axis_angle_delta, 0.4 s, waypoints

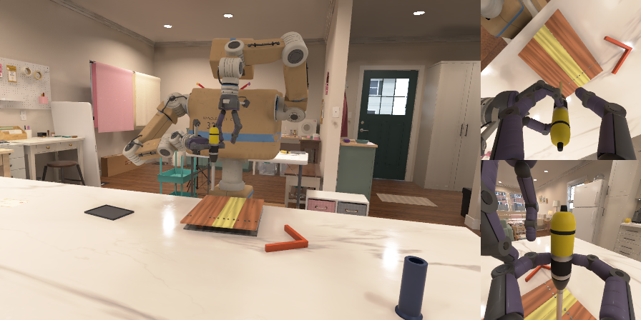R 411 51 268, 57 82 0, 82 -57 -1, 25, tips 0 -20 129, 0 22 130. L 364 77 294, 1 -2 -100, 57 82 -1, 46, tips 0 31 146, 0 -31 147. Base. Camera 1319 361 378, -96 -24 -16, -24 97 4

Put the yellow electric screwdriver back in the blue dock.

right position: 0.0 0.1 0.0; gripper: 1.0; thumb: 0.0 1.3 -0.6; index: 0.0 -2.1 -1.0
left position: -5.8 14.4 -1.1; rotation: 0.02 0.05 1.00 27.9; gripper: 4.7; thumb: 0.0 0.1 0.0; index: 0.0 0.0 0.0
